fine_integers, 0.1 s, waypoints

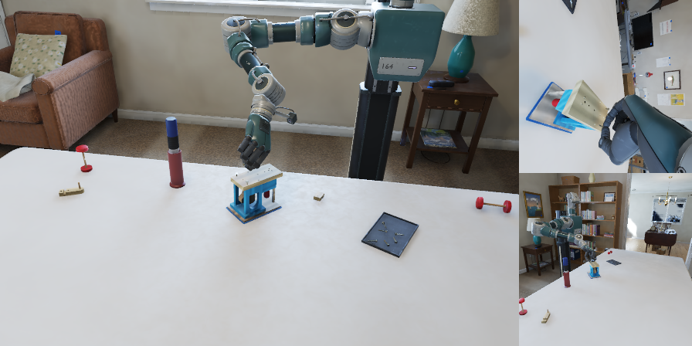R 519 -410 120, 28 -53 -80, 89 46 0, 0, tips 17 41 106, 19 54 108, 6 43 71, -10 41 63, -22 40 57. Base. Camera 1442 -235 662, -85 -12 -51, -15 99 1
51908,-40997,12041,13328,21813,-4384,0,1749,4082,10632,1888,5353,10780,638,4342,7115,-974,4105,6259,-2161,4001,5699,0,0,0

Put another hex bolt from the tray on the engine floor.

51935,-41000,12127,14447,21216,-4832,0,1747,4155,10538,1914,5159,10709,632,4355,7141,-976,4104,6259,-2109,3898,5760,41,-59,-6
